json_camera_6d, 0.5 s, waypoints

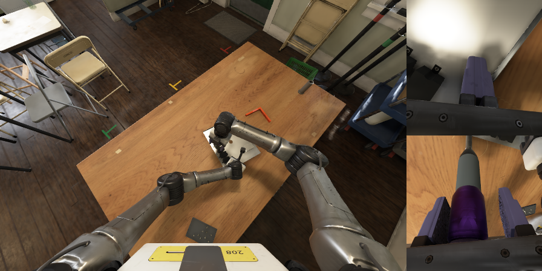R 74 44 714, -9 56 82, 82 51 -25, 58. L 212 166 853, 29 -7 95, 81 54 -21, 0. Base. Head 0 69. Camera 883, 0 -36 -93
{"right": {"position": [0.074, 0.044, 0.714], "rotation": [0.560, -0.656, 0.506, 0.824, 0.506, -0.255], "gripper": 0.058}, "left": {"position": [0.212, 0.166, 0.853], "rotation": [0.502, -0.837, -0.218, 0.813, 0.543, -0.210], "gripper": 0.000}, "base": [0.000, 0.000, 0.000], "head": [0.002, 1.200]}

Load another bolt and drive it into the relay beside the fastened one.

{"right": {"position": [0.074, 0.045, 0.714], "rotation": [0.560, -0.655, 0.507, 0.824, 0.506, -0.255], "gripper": 0.058}, "left": {"position": [0.210, 0.170, 0.858], "rotation": [0.503, -0.838, -0.211, 0.814, 0.541, -0.209], "gripper": 0.000}, "base": [0.000, 0.000, 0.000], "head": [0.003, 1.200]}
